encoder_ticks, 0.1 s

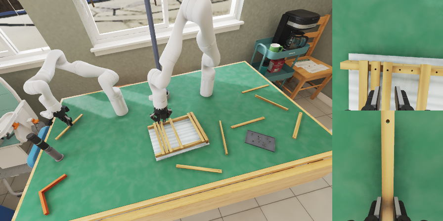R joints -127 81 -94 121 80 89 150, 115 -681 51, 0 1 -100, -59 -81 -1, 14. L joints 46 36 -13 101 5 42 113, 313 -65 93, -5 -6 -100, -13 99 -6, 21. Camera 908 -96 795, -69 8 -72, 21 97 -10
604,2966,977,3426,2953,3057,3750,14,2570,2463,1903,3192,2101,2530,3335,21

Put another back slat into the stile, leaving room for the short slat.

620,2929,962,3422,2880,3059,3657,0,2474,2407,1858,3251,2028,2473,3366,26
